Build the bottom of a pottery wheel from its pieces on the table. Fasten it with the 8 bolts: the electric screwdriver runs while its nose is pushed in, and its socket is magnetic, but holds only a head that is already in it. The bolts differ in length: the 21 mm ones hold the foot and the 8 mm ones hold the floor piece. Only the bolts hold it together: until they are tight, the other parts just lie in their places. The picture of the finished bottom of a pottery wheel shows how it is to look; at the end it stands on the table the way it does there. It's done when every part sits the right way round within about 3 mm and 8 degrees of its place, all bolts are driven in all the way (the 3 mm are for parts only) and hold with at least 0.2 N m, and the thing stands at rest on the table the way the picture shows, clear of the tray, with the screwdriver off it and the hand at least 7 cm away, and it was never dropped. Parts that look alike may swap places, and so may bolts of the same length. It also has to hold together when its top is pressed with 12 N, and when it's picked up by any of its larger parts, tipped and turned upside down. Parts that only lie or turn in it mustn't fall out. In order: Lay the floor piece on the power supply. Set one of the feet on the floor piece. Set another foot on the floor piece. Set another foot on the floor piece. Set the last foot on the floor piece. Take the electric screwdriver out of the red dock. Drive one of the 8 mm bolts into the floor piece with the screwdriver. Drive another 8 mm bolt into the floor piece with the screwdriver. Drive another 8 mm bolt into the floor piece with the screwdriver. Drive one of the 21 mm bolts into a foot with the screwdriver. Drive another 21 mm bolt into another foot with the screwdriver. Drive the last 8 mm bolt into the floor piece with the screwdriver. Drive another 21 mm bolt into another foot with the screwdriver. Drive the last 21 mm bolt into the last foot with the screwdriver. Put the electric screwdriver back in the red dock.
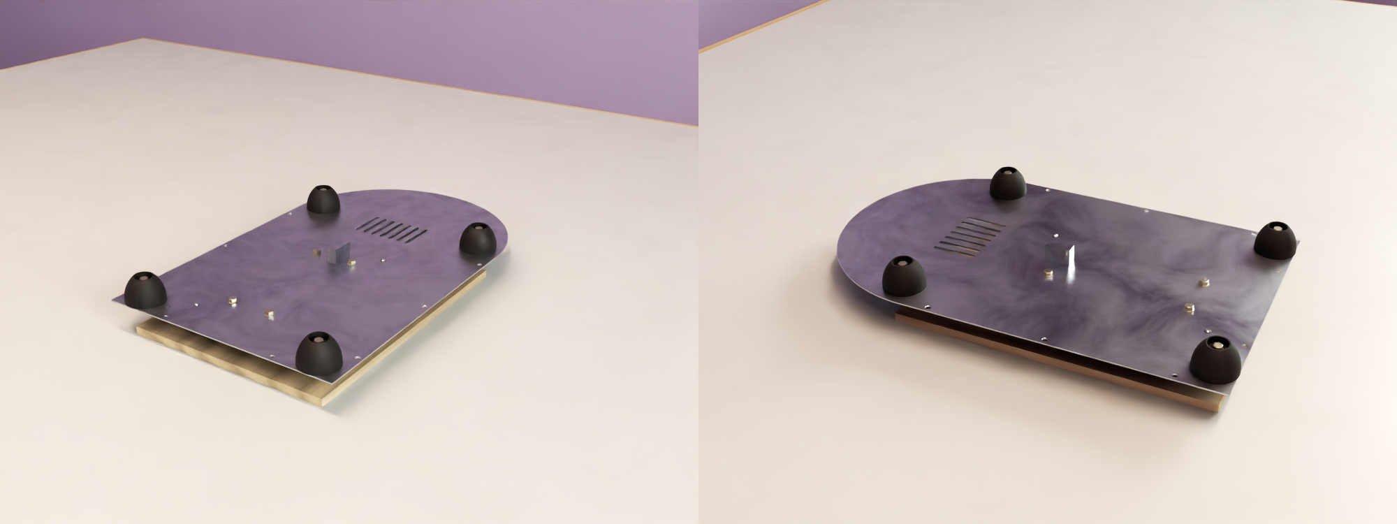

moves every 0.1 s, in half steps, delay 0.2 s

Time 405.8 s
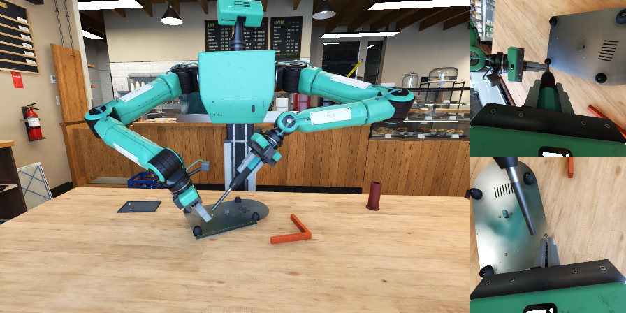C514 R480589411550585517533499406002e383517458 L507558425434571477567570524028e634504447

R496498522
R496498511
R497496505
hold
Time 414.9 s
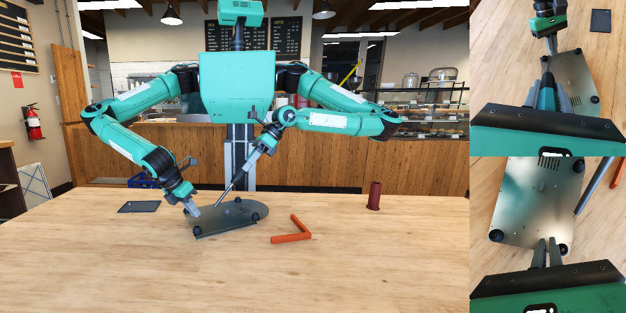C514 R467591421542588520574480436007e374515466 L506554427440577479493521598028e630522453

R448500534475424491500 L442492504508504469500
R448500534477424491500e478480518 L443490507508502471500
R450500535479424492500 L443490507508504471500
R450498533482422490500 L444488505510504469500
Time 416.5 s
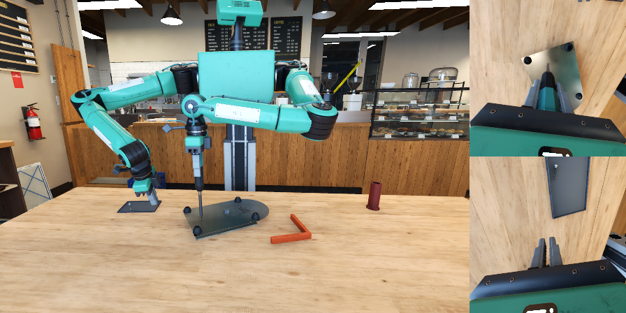C514 R424592447509593535487466593007e356502484 L471559428500600500508500600028e563515423

R452498533504420482500
R450498533504422482500e489482516
R450498533506422481500 Le498494498
R453498531508422479500
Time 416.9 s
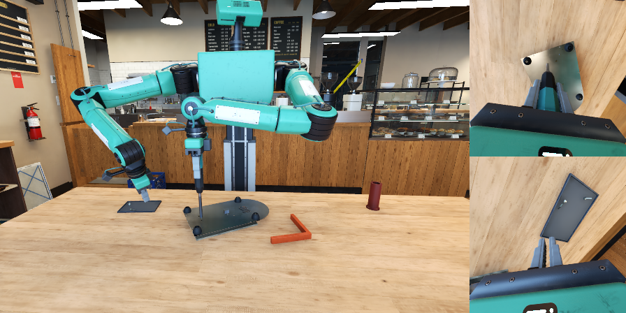C514 R413592454500593538435471570007e353499490 L471560428500600500508500600028e563515424

R453498531510424480500 L502496502
R450498533512424480500
R450496533512424480500
R455496530512430480500
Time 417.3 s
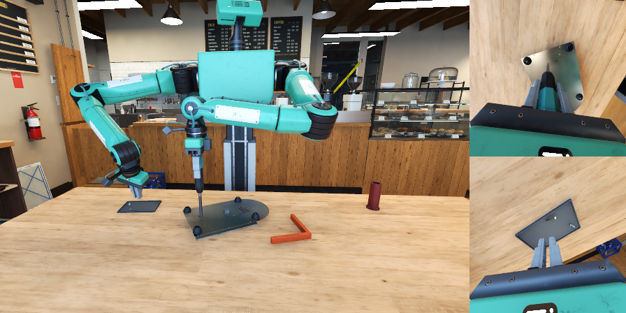C514 R403592460491591540405481523007e350495494 L471560428500600500508500600028e563514423

R460494527514438482500
R471494521511452488500
R483496515508470491500
R492498509503484496500
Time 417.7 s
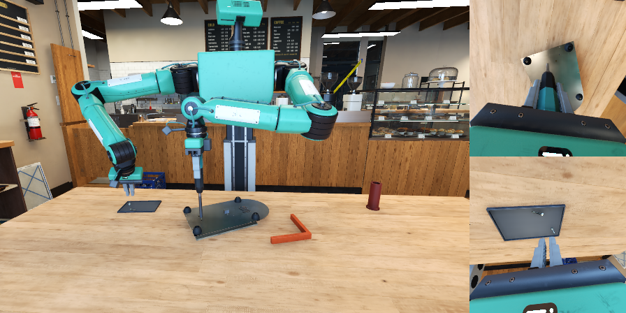C514 R393591466483589542404495473007e348493500 L471560428500600500508500600028e563514423

hold
hold
R502498500
hold
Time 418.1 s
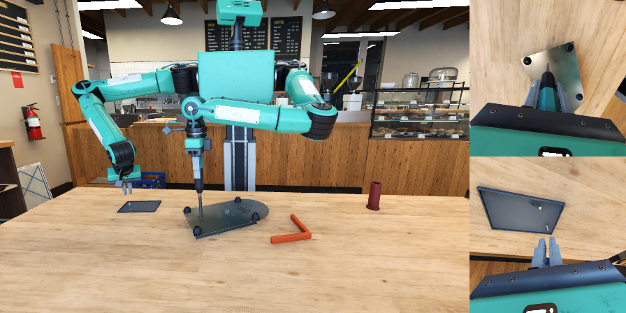C514 R390591468480589542409500459007e347492501 L471560428500600500508500600028e563514423

hold
hold
R502498502
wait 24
L504498501
L504500501
L502502500
L502504500
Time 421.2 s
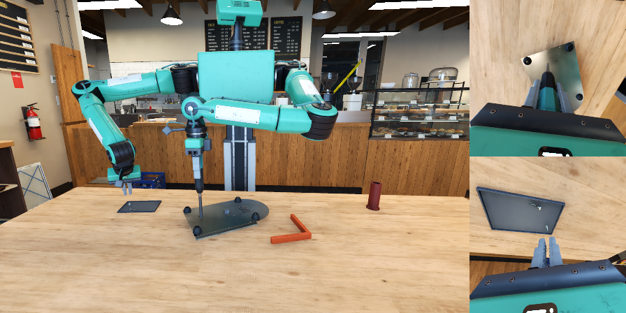C514 R390591468480589542409500459007e347492501 L471560428500600500508500600028e563515423

L502504502
L504504503
L504502503
L504502501
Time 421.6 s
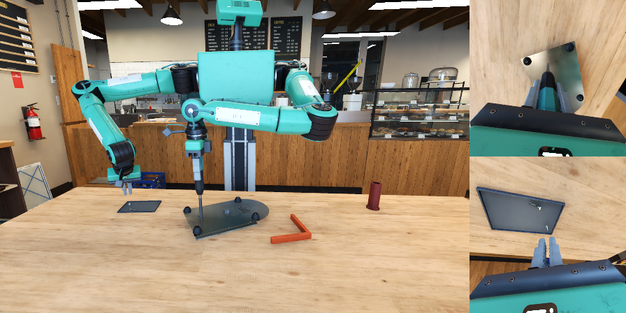C514 R390591468480589542409500459007e347492501 L471562428500600500508500600028e563515424

L502502502
L502496502
hold
hold
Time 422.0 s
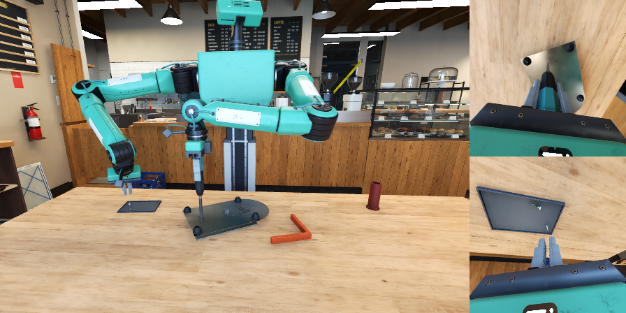C514 R390591468480589542409499459007e347492501 L471562428500600500508500600028e564515424

hold
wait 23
L504498501
L504504501
L502510502
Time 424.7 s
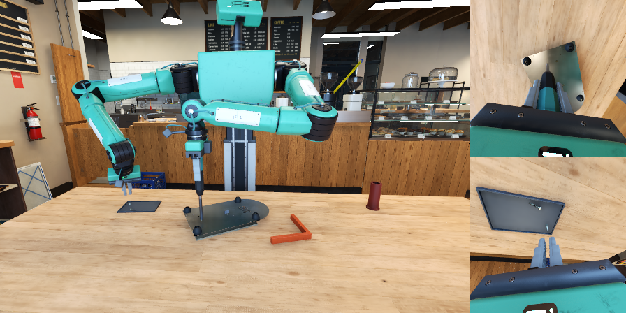C514 R390591468480589542409500459007e347492501 L471562428500600500508500600028e563515424

L502514502
hold
L504508501502500500500
L504506501
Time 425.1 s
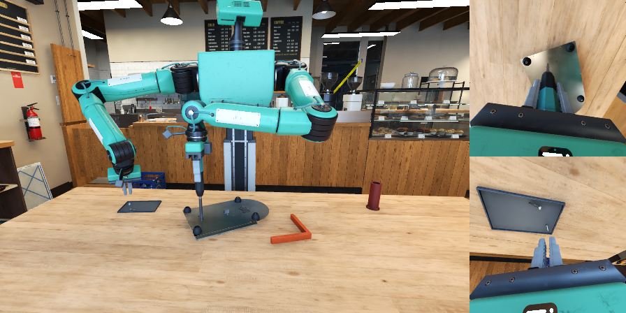C514 R390591468480589542409499459007e347492501 L471563428500600500508500600028e563516424

hold
hold
hold
hold
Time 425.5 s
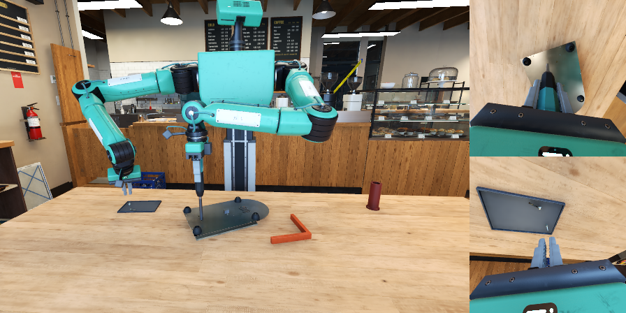C514 R390591468480589542409499459007e347492501 L471563428500600501508499600028e564516424

Le496518509
hold
hold
R501504504
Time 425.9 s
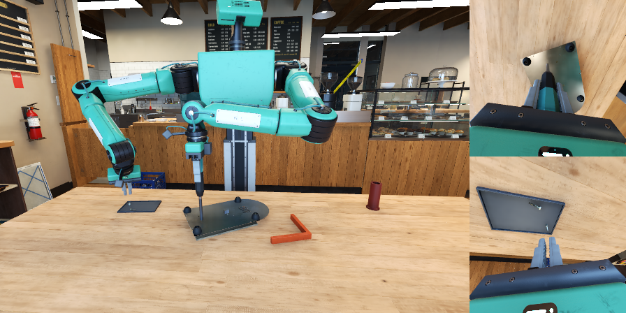C514 R390591468480589542409499459007e347492501 L471563428500600501508499600028e563517424

R498512510500502500500
R494524519 L502508502
R490536527500504500500
R490544531500504500500
